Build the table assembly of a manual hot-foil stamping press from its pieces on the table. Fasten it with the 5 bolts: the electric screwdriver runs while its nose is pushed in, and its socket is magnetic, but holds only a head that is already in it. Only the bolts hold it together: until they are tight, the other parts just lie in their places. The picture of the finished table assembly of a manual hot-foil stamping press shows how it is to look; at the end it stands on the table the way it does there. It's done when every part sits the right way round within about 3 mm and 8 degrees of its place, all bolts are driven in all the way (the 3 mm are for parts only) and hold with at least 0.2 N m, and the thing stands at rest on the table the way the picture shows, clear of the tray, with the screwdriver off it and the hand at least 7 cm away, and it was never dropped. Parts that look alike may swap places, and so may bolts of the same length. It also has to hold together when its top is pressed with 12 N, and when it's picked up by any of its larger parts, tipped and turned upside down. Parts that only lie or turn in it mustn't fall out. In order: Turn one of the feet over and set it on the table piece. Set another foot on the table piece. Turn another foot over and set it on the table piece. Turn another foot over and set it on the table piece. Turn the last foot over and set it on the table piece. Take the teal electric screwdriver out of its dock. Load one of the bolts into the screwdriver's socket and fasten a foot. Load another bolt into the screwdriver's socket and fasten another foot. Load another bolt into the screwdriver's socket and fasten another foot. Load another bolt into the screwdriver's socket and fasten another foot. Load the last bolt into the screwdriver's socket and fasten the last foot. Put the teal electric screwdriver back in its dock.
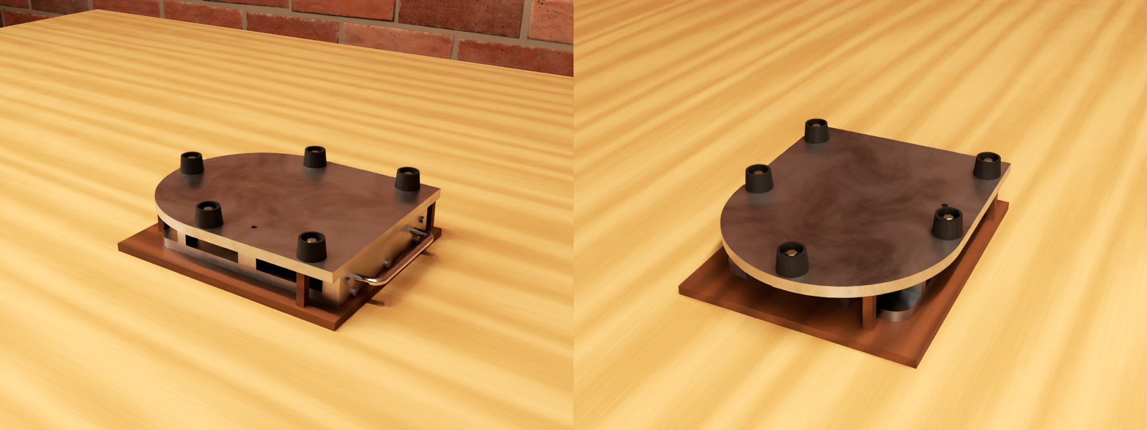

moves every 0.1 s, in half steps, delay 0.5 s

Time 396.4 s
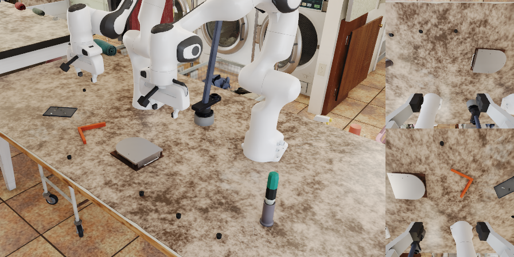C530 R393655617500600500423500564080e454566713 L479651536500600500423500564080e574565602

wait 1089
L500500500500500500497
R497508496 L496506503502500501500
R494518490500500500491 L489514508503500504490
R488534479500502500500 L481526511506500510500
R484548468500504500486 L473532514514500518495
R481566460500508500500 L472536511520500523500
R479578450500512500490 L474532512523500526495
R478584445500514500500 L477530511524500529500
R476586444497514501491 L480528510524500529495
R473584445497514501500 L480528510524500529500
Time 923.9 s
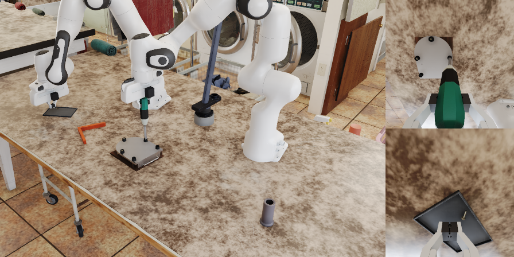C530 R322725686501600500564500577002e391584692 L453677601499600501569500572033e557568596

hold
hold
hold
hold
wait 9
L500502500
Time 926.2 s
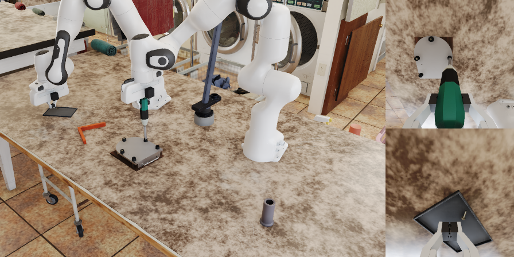C530 R322725686501600500564500577002e391584692 L453677601499600501569500572033e556568595

hold
L500506500
hold
hold
L500506500
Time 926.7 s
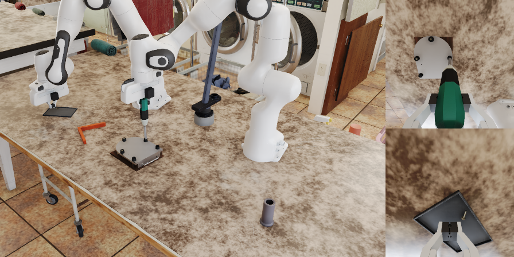C530 R322725686501600500564500577002e391584692 L453678601499600501569500572033e556568595

hold
hold
L502506501
hold
hold
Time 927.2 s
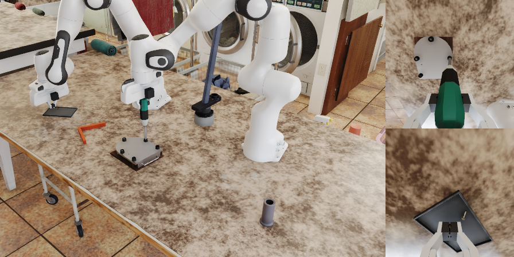C530 R322725686501600500564500577002e391584692 L452678601500600501569500572033e556568594

hold
L500506500
hold
hold
hold
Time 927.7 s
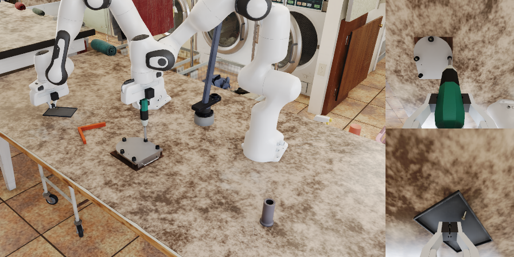C530 R322725686501600500564500577002e391584692 L453678601499600501569500572033e556568594

L500506500
hold
hold
L502506501
hold
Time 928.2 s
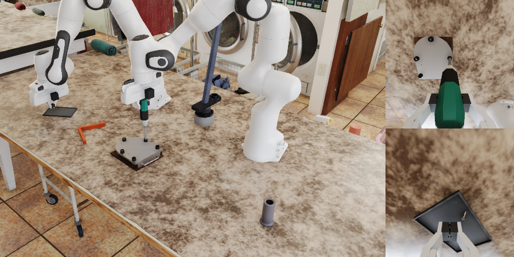C530 R322725686501600500564500577002e391584692 L453678601500600501569500572033e556568594

L500506500
L500506500
hold
hold
hold
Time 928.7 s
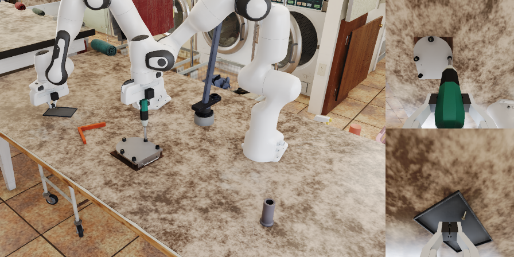C530 R322725686501600500564500577002e391584692 L453679601499600501569500572033e555568594

L500506500
hold
hold
L502506501
hold
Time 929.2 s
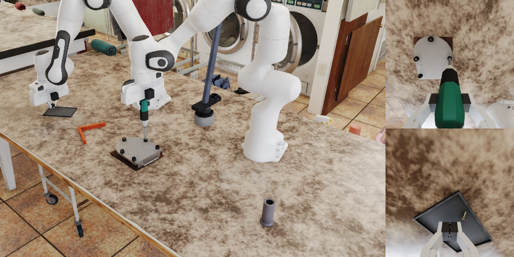C530 R322725686501600500564500577002e391584692 L452679601500600501569500572033e555568593

L500506500
L500506500
hold
hold
hold
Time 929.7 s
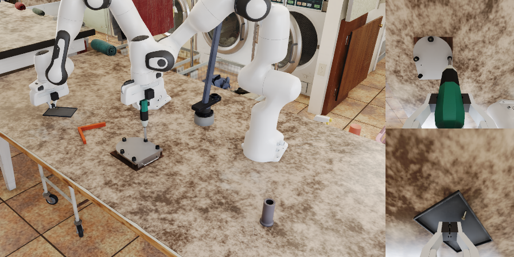C530 R322725686501600500564500577002e391584692 L453679601499600501569500572033e555568593

hold
hold
Le497500510
hold
hold
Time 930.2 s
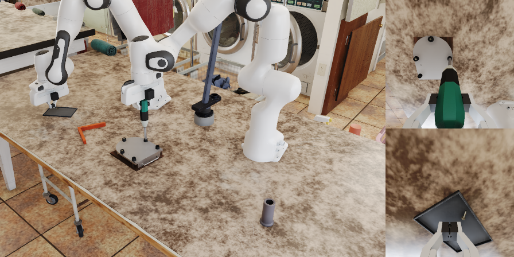C530 R322725686501600500564500577002e391584692 L452679601500600501569500572033e555568593

hold
hold
hold
hold
hold
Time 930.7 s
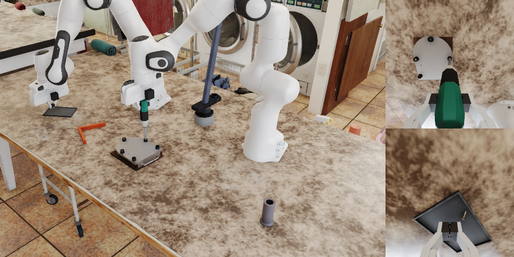C530 R322725686501600500564500577002e391584692 L452679601500600501569500572033e555568594

hold
hold
hold
hold
hold
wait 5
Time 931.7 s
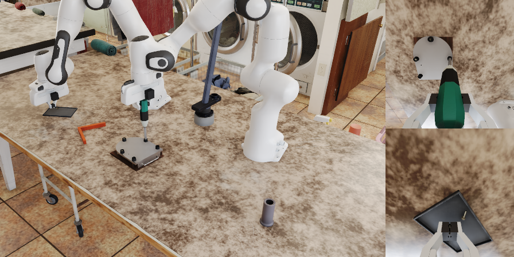C530 R322725686501600500564500577002e391584692 L452679601500600501569500572033e555568595

hold
hold
hold
hold
hold
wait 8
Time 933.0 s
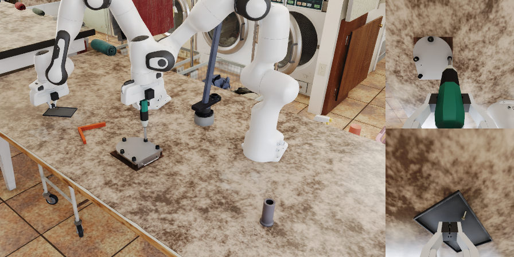C530 R322725686501600500564500577002e391584692 L452679601500600501569500572033e555568595

hold
hold
hold
hold
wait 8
R503496499 L500502500
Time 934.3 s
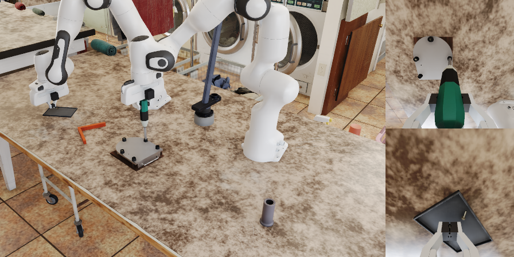C530 R322725686501600500564500577002e391584692 L452679601500600501569500572033e555568595

R507488495 L502492501
R518482482498500499500 L499476502
R535480464495500496500 L492456503
R551482449490500489500 L476440504
R560484440485500480500 L456438503
R562486439479500474500 L437444506
R562484441476500471500 L425448508
R561484443476500471500 L419450512
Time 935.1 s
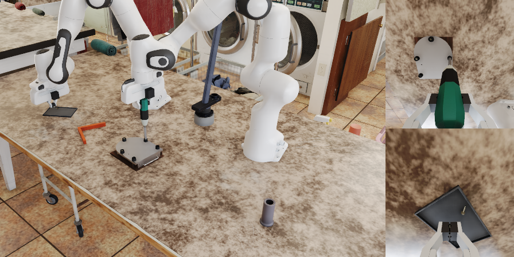C530 R325722683501600499564500577002e395581692 L452676601499600501569500572033e558568597

R558482439476498471500 L416454513
R559482437474498470500 L413454514
R561480438474500470500 L410454512
R562480441475500468500 L408454511
R559482442477500469500 L407458513
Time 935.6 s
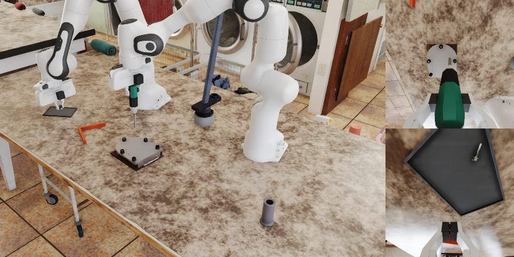C530 R341718668520596483564500577002e400577694 L438661603499600501569500572033e549570590

R558482444476500471500 L415466515
R558482444474500470500 L431484514
R557482445474500470500 L454502509
R555484446475500468500 L476514504
R554484444474500470500 L491514500
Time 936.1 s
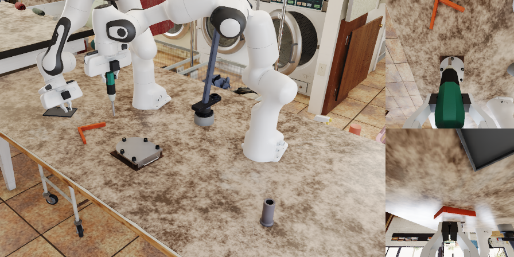C530 R357713651544582464564500577002e402576694 L414649606500600501569499572033e529582583

R554484444474502470500
R554480444476502471500
R553480445476500471500
R559478442476500471500
R563480437476500471500
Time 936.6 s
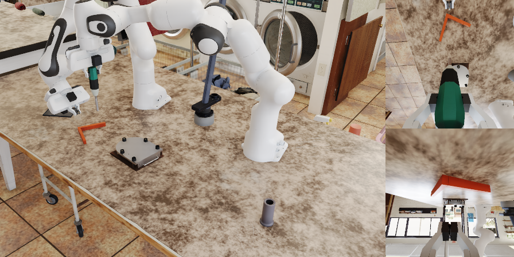C530 R372708636563558448564500577002e398578693 L401649609499600501569500572033e519591584

R564482435479500474500
R563488442486502482500e487516485
R553490454493502492500 L500498500
R537496469
R518500482498500499500
